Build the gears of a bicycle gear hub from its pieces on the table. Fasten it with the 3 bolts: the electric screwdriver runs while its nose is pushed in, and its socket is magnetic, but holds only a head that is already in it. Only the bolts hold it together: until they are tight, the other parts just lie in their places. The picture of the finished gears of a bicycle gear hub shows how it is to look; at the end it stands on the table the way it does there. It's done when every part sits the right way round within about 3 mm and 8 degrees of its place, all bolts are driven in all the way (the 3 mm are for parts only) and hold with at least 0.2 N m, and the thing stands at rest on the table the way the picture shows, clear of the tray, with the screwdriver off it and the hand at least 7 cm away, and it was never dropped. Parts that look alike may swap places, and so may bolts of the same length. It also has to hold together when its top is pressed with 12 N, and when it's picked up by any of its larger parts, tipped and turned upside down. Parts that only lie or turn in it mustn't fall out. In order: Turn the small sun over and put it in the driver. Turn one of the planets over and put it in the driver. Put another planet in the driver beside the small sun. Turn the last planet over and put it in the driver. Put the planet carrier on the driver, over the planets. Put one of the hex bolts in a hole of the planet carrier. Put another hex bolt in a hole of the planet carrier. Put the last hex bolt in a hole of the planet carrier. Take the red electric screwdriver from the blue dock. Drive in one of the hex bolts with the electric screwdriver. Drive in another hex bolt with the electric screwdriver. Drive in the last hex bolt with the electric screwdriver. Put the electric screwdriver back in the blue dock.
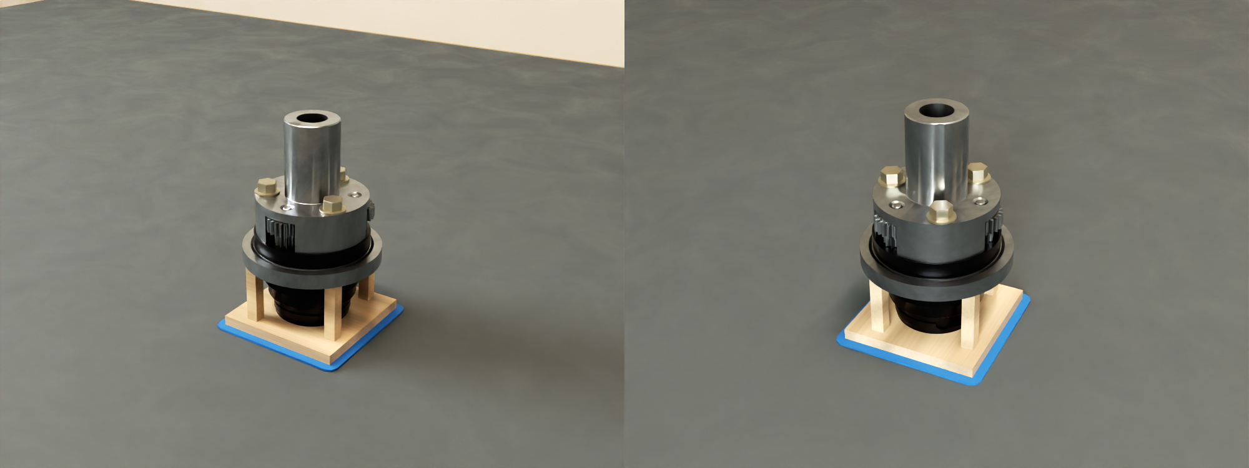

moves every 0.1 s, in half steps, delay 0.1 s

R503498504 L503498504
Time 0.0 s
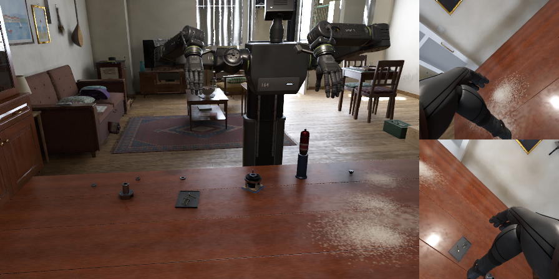C520 R490552527501600500509500400081t513490603i518589604m503589605r489590602l476588586e449532611 L593551506500600501491499600081t513510603i518411604m503410605r489410602l476412586e658512566

hold
hold
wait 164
B500494500
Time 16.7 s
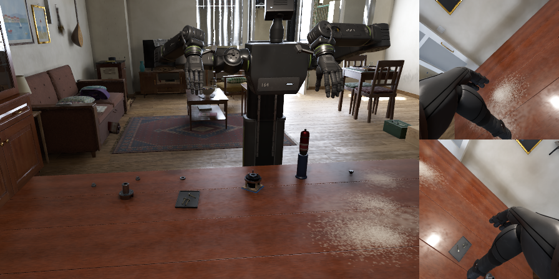C520 R490552527501600500509500400081t513490603i518589604m503589605r489590602l476588586e449532610 L593551506500600501491499600081t513510603i518411604m503410605r489410602l476412586e658512566

B499483500
B498471500
B497460500
B497452500
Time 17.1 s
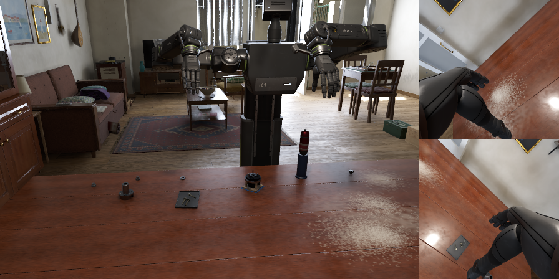C520 R485551527500600500509500400081t513490603i518589604m503589605r489590602l476588586e442532610 L588551505499600501491499600081t513510603i518411604m503410605r489410602l476412586e651512566

B497447500
R498500502 B496446500
B496449500
B497455500
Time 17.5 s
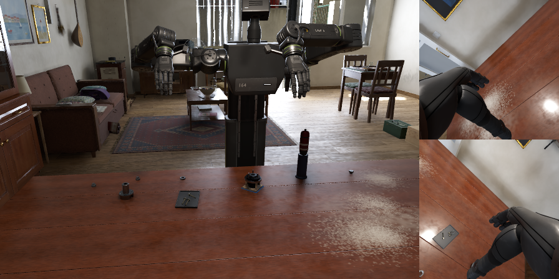C520 R458552526501600500509500400081t513490603i518589604m503589605r489590602l476588586e415532610 L561551505500600501491499600081t513510603i518411604m503410605r489410602l476412586e624512565

B498464500
L508500501 B499475500
B499487500
hold
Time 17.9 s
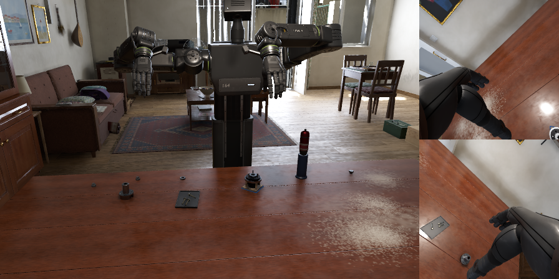C520 R444552526501600500509500400081t513490603i518589604m503589605r489590602l476588586e404533609 L547551504500600501491499600081t513510603i518411604m503410605r489410602l476412586e614512565

hold
hold
hold
hold
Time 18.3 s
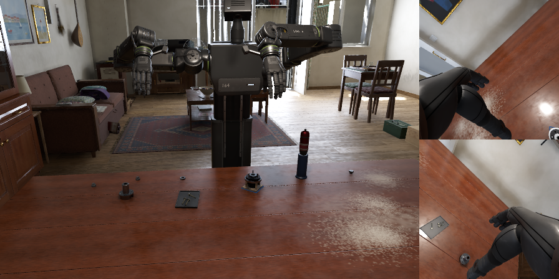C520 R445551526500600500509500400081t513490603i518589604m503589605r489590602l476588586e403533609 L548551504500600501491499600081t513510603i518411604m503410605r489410602l476412586e613512565

hold
hold
hold
hold
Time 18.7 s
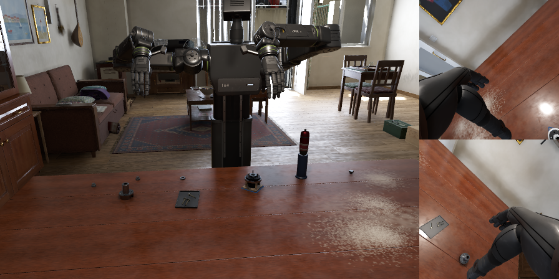C520 R444552526501600500509500400081t513490603i518589604m503589605r489590602l476588586e403532609 L547551504500600501491499600081t513510603i518411604m503410605r489410602l476412586e612512565

hold
hold
hold
hold
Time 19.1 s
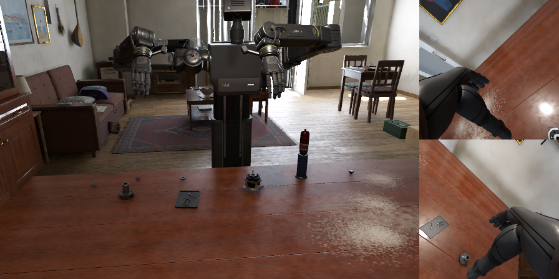C520 R444552526501600500509500400081t513490603i518589604m503589605r489590602l476588586e403532609 L547551504500600501491499600081t513510603i518411604m503410605r489410602l476412586e612512565

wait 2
Rm500499500
Ri498500500m500484499r500491501l500498501
Ri496500500m500463488r500464495l502480506
Ri496500500m501453468r502447473l505455497
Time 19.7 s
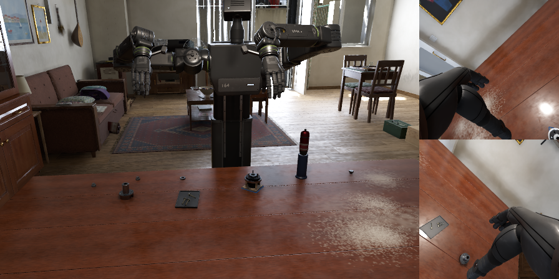C520 R444552526501600500509500400081t513490603i517589604m503579605r489584603l476586587e403532609 L547551504500600501491499600081t513510603i518411604m503410605r489410602l476412586e612512565

Ri497500500m502465463r502457456l506449473
Rm501485474l503469461
Rl502490471
Rm500499495l500500487
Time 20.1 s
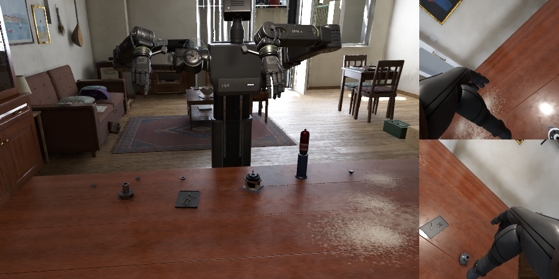C520 R444552526501600500509500400061t513489603i513589604m505537567r491533560l482533555e403532609 L547551504500600501491499600081t513510603i518411604m503410605r489410602l476412586e612512565

Rm500500496r500501496l501500495
Rr500500498l501500498
Rr500500498l500500499
Rr500500499l500500499
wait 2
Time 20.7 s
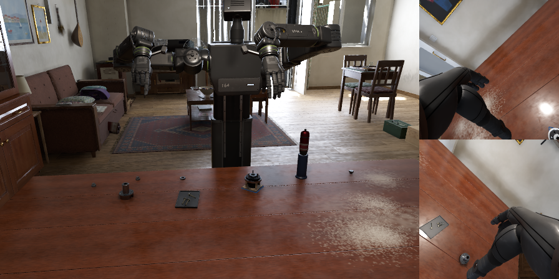C520 R444552526501600500509500400061t513489603i513589604m505537563r491533556l482533550e403532609 L547551504500600501491499600081t513510603i518411604m503410605r489410602l476412586e612512565

Rr500501499
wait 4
R503502504500498500500t500505501i500495501
R505510503500494500500t500509500i500490499
R511526504500486500500t500511495i500487493
R517544505500478500500t500513489i500487487
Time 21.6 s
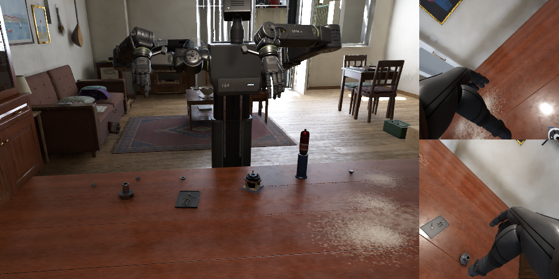C520 R444553526501600500511500401049t513496604i513580604m505537563r491534555l482533550e403532610 L547551504500600501491499600081t513510603i518411604m503410605r489410602l476412586e612512565

R523560506500470500500t500512488i500490489
R528574507498462500500t500512491i500490494
R530584509498456500500t500506498i499501500
R532590509500454498500t500505499i501494498m500500498r500500499l500500499
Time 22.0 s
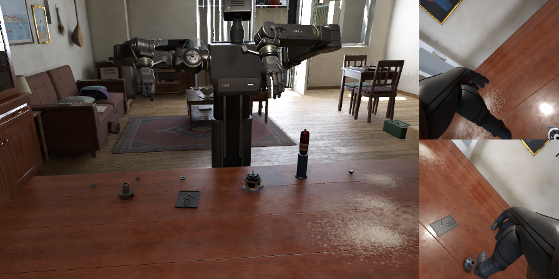C520 R448563526500600500528500404026t513512592i513566592m505537563r491534555l482533550e403528612 L547551504500600501491499600081t513510603i518411604m503410605r489410602l476412586e612512565

R534594510500454498500t502515496i503484494m501500497r500500497l500500498
R536596510500454498500t502523491i504476489l501500498
R535596512498452500500t502521491i503482491m500500497l501501498
R533594513498452500500t499491502i498511505m500500502r500500502l500500502
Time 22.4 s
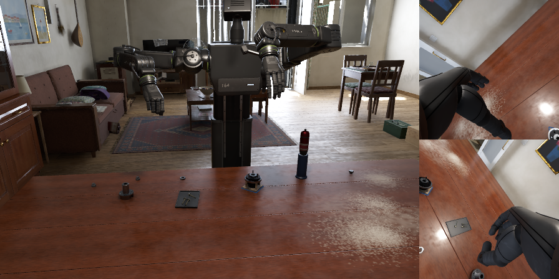C520 R453578527501600500552500414000t515530587i516547585m506537560r492534553l482533548e403530612 L547551504500600501491499600081t513510603i518411604m503410605r489410602l476412586e612512565

R532594511500452500500t499484505m500500502r500500502l500500502
R532594509500452500500t499485505m500500502
R532594507500454500500m500500501r500500501l500500501
R532596509500454500500i500501500
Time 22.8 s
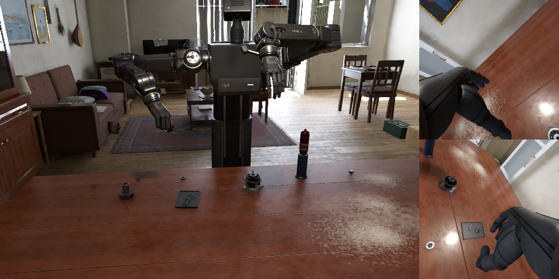C520 R458594529501600500573500431018t514518590i514561592m505537561r492534555l482533550e403538608 L547551504500600501491499600081t513510603i518411604m503410605r489410602l476412586e612512565

R532596509498454500500m500500501
R534596506498452500500
R534594506498452500500
R534596510500452500500
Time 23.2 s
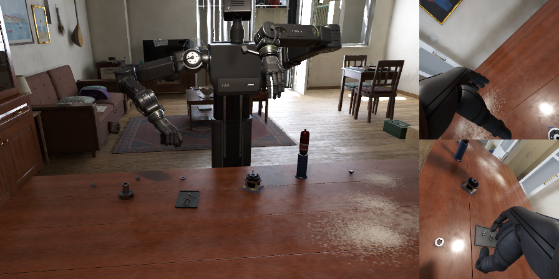C520 R463612530501600500590499456019t514517590i514562591m505537562r492534555l482533550e407554602 L547551504500600501491499600081t513510603i518411604m503410605r489410602l476412586e612512565

R533596513500454500500
R532596511500454500500
R530592509498458500500
R526590508498466500500
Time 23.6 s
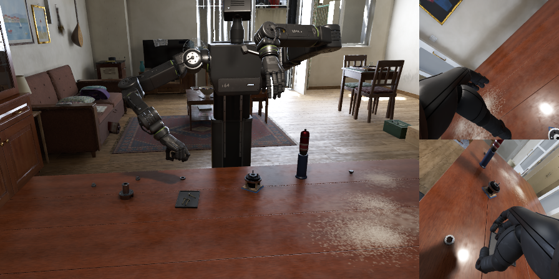C520 R468626531501600500597499477019t514517590i514562591m505537562r492534555l482533550e411564598 L547551504500600501491499600081t513510603i518411604m503410605r489410602l476412586e612512565

R519582507498476502500
R513570506500484502500
R507554505
R503538504
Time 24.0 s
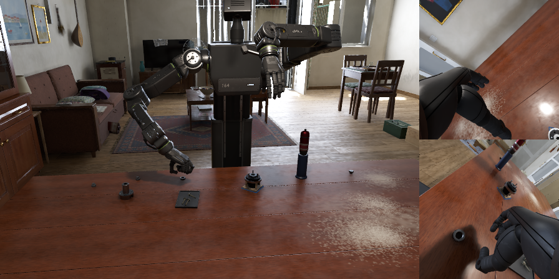C520 R471639532501600500600499491019t514517590i514562591m505537562r492534555l482533550e417573595 L547551504500600501491499600081t513510603i518411604m503410605r489410602l476412586e612512565

R501524504
R500512502498500500500
hold
R500500502
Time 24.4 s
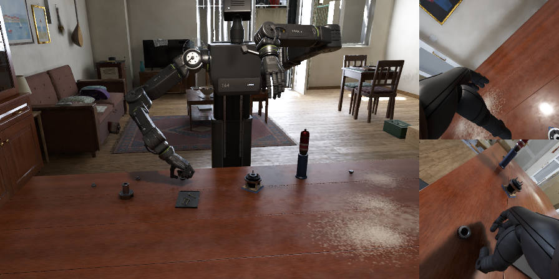C520 R471643532501600500600499492019t514517590i514562591m505537562r492534555l482533550e419576595 L547551504500600501491499600081t513510603i518411604m503410605r489410602l476412586e612512565

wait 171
R501498504
R501498508
R502498514
R502498522
